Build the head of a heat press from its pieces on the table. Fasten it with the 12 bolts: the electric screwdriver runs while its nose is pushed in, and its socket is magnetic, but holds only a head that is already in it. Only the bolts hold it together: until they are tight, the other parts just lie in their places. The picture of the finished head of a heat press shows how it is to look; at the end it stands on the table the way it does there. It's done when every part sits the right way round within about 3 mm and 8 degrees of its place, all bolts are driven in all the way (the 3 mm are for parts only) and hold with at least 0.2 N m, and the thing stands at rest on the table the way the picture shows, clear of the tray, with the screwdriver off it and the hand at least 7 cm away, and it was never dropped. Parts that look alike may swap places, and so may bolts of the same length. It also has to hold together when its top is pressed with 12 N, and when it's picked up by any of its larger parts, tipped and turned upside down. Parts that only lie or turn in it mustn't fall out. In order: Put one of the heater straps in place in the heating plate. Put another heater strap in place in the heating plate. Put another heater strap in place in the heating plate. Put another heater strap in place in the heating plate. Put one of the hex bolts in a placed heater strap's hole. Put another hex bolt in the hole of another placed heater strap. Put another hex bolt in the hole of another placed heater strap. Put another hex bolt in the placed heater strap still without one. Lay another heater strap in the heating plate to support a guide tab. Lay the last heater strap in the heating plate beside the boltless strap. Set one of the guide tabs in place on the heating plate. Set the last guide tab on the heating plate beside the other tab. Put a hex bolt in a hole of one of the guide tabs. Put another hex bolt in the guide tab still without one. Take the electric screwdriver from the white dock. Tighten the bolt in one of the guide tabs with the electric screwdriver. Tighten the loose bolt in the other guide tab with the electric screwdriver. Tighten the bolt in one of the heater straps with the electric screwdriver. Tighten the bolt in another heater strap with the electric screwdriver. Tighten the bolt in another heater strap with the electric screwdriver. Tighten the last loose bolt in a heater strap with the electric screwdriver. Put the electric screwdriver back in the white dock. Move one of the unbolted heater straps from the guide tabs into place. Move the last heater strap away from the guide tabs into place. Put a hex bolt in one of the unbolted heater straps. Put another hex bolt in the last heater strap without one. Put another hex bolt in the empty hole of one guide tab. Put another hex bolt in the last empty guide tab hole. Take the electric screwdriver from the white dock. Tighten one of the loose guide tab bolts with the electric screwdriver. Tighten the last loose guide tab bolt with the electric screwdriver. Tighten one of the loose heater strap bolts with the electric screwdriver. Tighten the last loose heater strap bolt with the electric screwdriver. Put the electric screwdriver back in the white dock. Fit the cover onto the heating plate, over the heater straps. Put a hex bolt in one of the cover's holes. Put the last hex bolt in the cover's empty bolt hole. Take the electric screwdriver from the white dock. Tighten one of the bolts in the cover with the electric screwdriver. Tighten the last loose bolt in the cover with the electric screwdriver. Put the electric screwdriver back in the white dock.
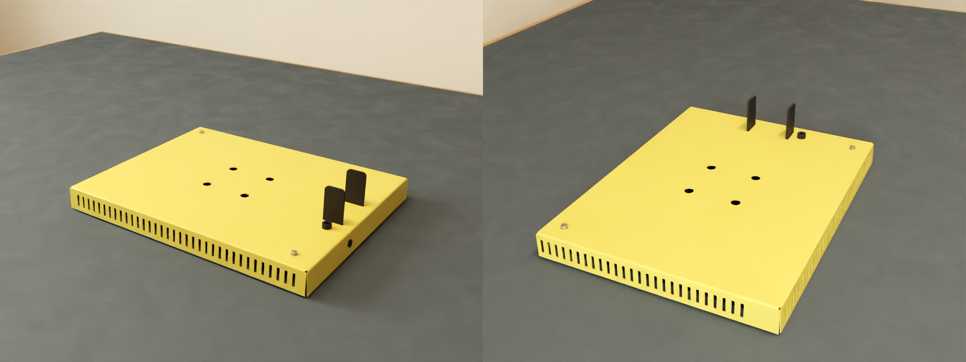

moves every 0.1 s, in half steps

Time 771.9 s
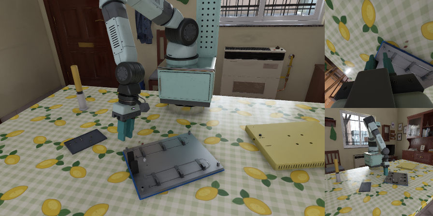C528 R463609410482596479547527584025e463482461

R423484499500410548500
R422492502508412549500
R423496504518414547500
R424498507528416544500
R427498513535418544500
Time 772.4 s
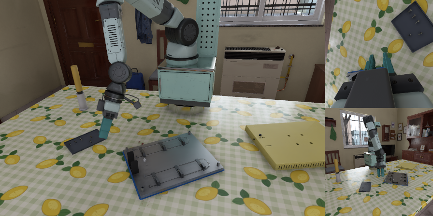C528 R443607411466588467464519591025e464481463

R427500517540418541500
R426504520544418535500
R424508521548418529500
R426512526554418522500
R429516533557418514500
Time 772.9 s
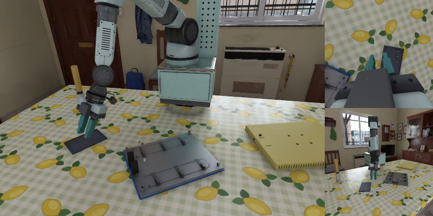C528 R424609416462589475412474540025e471482453

R432520539559416505500
R429526542559414496500
R434530543554418489500
R440536542546426486500e451558504
R453538532534440487500
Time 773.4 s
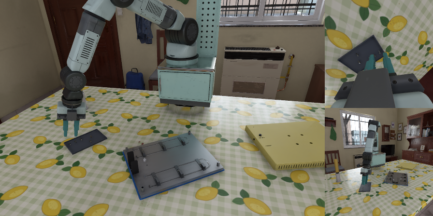C528 R407616427477597498412478458025e465493450

R466536522522458490500
R481530511513476494500
R493522505505490498500
R500516500
R500510500
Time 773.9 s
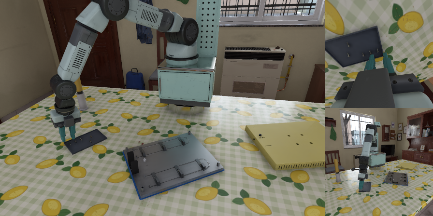C528 R402623430482598504423488438025e459501451

hold
hold
hold
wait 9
R500502500500500500488
R500506500500502500500
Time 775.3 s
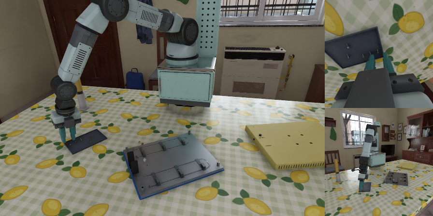C528 R402624430481598504422488438025e459502451

R499508503500504500500
R499510503500506500500
R497510503500506500500
R499512503500506500500
R499512503
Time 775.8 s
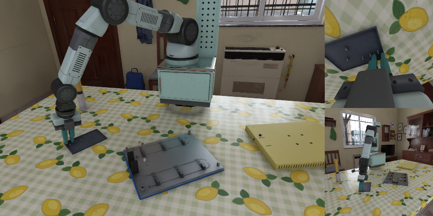C528 R402626431482598505419488442013e459504450

R500510500
R497508499
hold
R498504501
R498504501500500500487
hold
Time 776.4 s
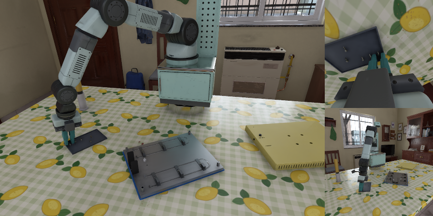C528 R402627431482598505419488442013e458505450

hold
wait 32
R501504502
R501502502
R501498502
R504492500
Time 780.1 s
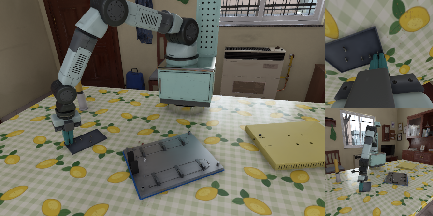C528 R402627430482598505419488442006e458505450

R512482493497504503500
R525474487492510506500
R546464475484520509500
R563460465479530512500
R581460455473538512500
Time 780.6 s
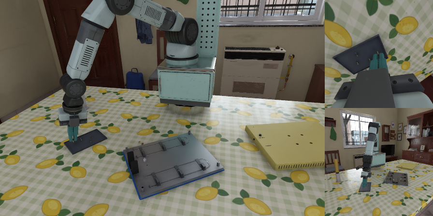C528 R410620426476597498414478455006e466495447

R593460452465542511500
R595464458462542508500
R596468464459542505500
R596474471459542501500
R599476476459540496500e497466532
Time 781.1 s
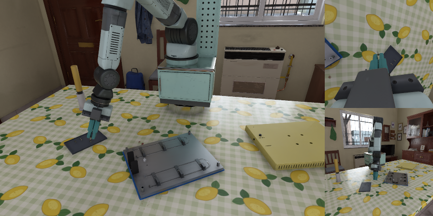C528 R435611416465591478407464500006e479482447

R599480482461540491500
R600482489465540485500
R602488492470538476500
R599492496473536468500
R598494500473536459500
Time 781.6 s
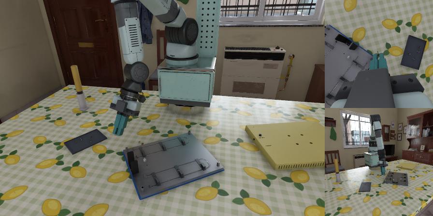C528 R460607413468588464410484541006e476477454

R599494502473534449500
R602496507474530435500
R605496510474528422500
R605494515484528413500e372576620
R601494521494526408500
